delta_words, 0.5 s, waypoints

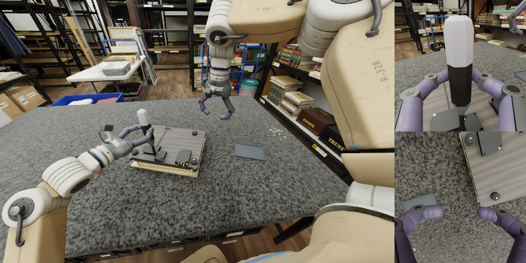R 67 281 434, -3 100 -1, -85 -2 52, 44, tips 0 -30 130, 0 30 130. L -188 296 379, 45 10 89, 89 -1 -45, 25, tips 0 21 146, 0 -21 145. Base. Head -28 39. Camera 1272, 0 63 78, 100 0 0

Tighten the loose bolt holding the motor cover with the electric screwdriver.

R right 0 close 1i500500500 L left 1 down 5 tipnear 1 close 15t500469484i500542476
